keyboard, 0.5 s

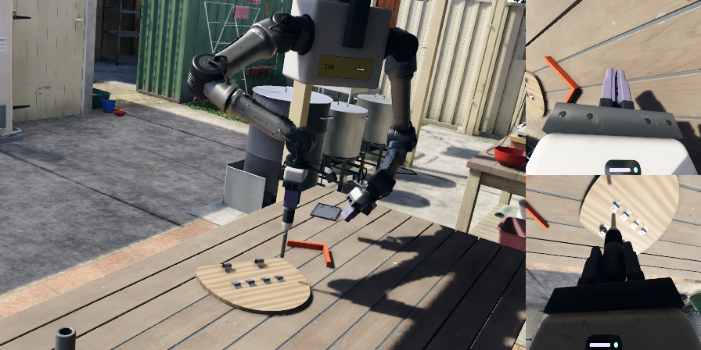R 154 551 1535, 0 100 -1, -22 -1 -98, 31. L 393 725 1937, -55 83 6, 77 48 42, 2. Base. Camera 801, 4 30 95, 99 -13 0

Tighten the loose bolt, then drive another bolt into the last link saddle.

R> d87 r21 w76 e8 x31 L> d20 r10 s76 k18 e32 j7
